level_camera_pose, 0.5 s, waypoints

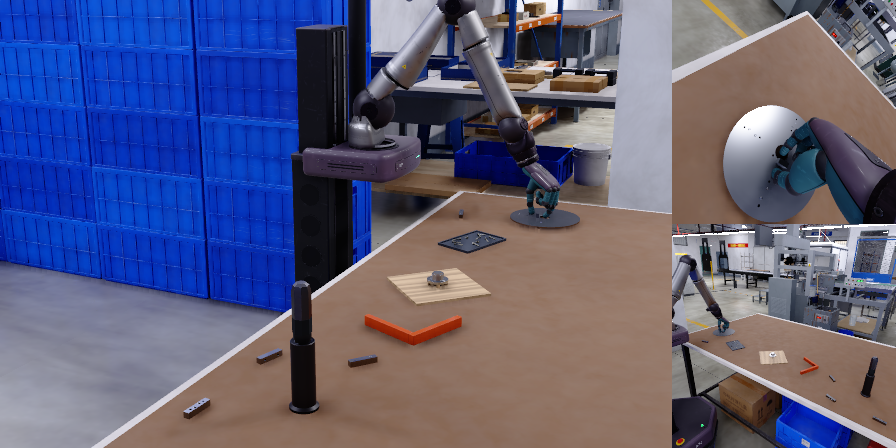R 534 660 2288, -16 98 7, 90 18 -40, 11, tips 15 29 124, 15 66 125, 6 43 74, -10 40 66, -21 39 59. Base. Camera 682, 0 29 96, 100 1 0
R633665822484598507590518460011t500500500i500500500m500500500r500500500l500500500 B500500500

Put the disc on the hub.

R633666822484598507590517461011l501500500
